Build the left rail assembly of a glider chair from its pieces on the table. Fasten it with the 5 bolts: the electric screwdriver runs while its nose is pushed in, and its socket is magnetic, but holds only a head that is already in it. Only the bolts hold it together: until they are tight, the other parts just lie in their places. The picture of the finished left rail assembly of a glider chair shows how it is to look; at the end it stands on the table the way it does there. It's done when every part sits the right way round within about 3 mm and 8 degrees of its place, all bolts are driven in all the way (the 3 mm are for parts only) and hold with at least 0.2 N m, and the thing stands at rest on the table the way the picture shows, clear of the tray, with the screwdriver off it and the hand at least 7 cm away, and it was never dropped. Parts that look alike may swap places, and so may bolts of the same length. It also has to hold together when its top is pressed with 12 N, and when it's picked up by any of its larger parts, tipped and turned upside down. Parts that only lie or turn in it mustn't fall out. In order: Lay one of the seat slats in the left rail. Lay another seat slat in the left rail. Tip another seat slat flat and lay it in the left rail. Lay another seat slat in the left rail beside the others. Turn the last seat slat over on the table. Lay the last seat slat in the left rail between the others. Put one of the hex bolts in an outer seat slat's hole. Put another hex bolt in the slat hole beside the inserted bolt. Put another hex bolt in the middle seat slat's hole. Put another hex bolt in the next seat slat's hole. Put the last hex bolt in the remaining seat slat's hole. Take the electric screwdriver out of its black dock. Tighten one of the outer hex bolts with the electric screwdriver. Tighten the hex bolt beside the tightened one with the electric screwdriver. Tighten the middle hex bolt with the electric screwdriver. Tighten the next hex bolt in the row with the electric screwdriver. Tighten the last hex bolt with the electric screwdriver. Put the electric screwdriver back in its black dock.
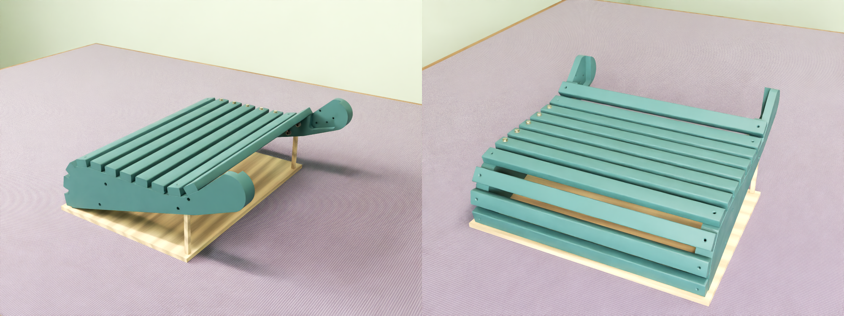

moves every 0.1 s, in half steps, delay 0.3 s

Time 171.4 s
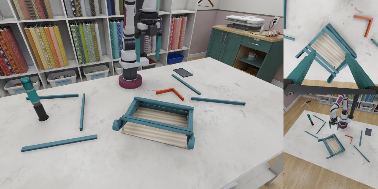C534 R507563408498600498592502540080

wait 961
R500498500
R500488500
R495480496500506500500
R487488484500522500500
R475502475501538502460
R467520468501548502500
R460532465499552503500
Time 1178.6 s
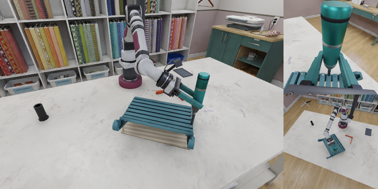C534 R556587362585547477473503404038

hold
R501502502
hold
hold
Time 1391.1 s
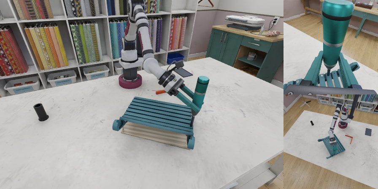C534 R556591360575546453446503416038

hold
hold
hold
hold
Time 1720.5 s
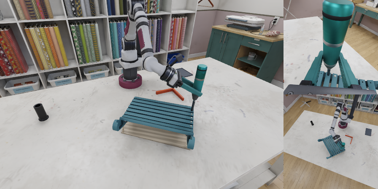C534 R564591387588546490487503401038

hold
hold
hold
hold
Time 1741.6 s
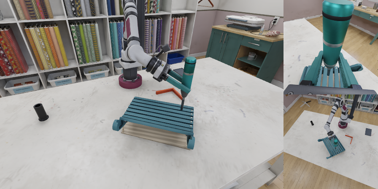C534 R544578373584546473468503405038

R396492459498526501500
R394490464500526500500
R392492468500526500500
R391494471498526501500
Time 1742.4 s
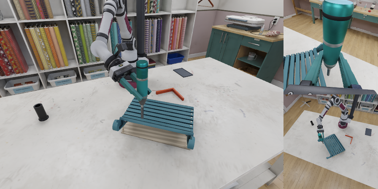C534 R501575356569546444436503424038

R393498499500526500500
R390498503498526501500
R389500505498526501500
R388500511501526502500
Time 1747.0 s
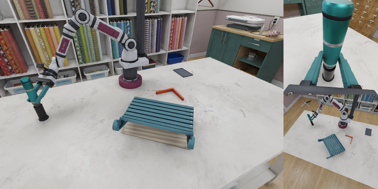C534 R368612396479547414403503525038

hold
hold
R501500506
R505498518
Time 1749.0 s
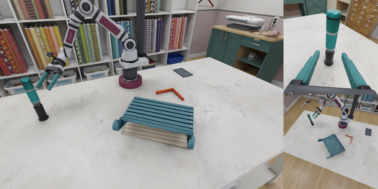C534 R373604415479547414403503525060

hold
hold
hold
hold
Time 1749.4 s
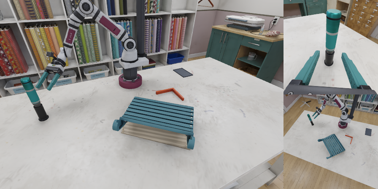C534 R373604415479547414403503525060

done
